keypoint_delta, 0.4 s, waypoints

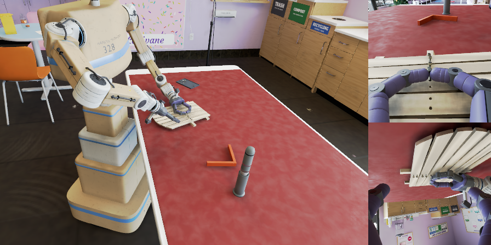R -37 652 1044, 42 65 64, -73 -19 66, 110, tips 0 -64 146, 0 63 147. L 59 728 1178, 52 20 -83, -85 -1 -53, 1, tips 0 9 130, 0 -9 131. Base. Camera 758, 3 56 83, 100 -6 0

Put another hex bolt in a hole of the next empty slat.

R500500500500500500500500500t500500500i500500500 L499504501505500502497500497t500496498i500507496 B500500500
